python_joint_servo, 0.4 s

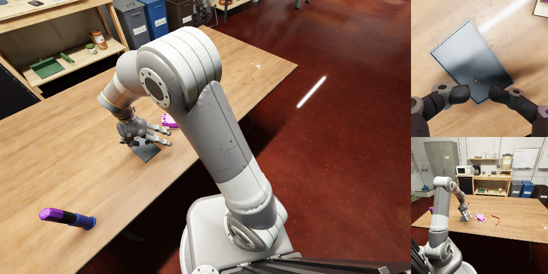R joints -37 29 4 102 -18 57 119, 477 350 58, 0 -1 -100, -3 -100 1, 24, tips 0 -25 157, 30 124 157, 0 23 160, -30 125 157. Torso joints 623. Base. Camera 11 144 720, 56 -11 -82, -19 -98 0
arm.servo_j([-0.645, 0.515, 0.072, 1.782, -0.320, 0.992, 2.083])
arm.gripper.move(0.024)
arm.move_thumb(0.000, -0.025, 0.157)
arm.move_index(0.030, 0.124, 0.157)
arm.move_middle(0.000, 0.023, 0.160)
arm.move_ring(-0.030, 0.125, 0.157)
torso.move(0.623)
base.move(0.000, 0.000, 0.000)

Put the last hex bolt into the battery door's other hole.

arm.servo_j([-0.657, 0.554, 0.070, 1.796, -0.305, 0.926, 2.116])
arm.move_thumb(0.000, -0.024, 0.158)
arm.move_ring(-0.030, 0.124, 0.158)
